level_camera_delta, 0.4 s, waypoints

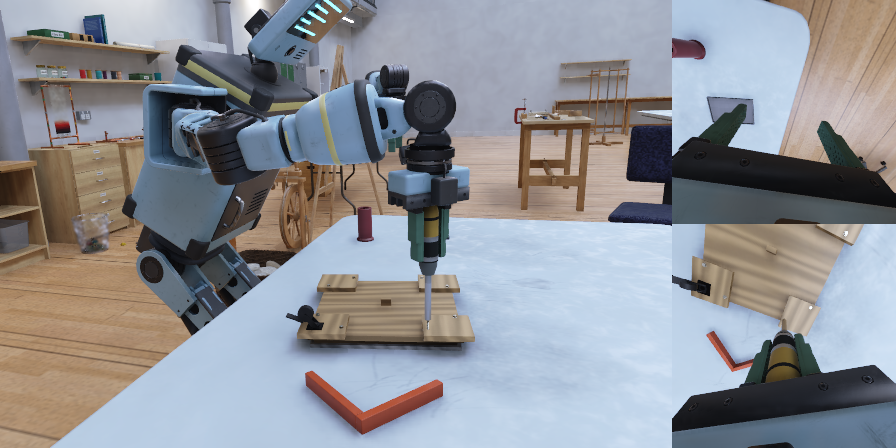R 128 225 716, -1 100 1, 89 0 45, 30. L 179 153 1577, 0 100 1, 31 -1 95, 100. Base. Camera 385, -1 24 97, 100 4 0

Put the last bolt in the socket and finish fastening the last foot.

R500503500500500500471 L500500500 B500500500
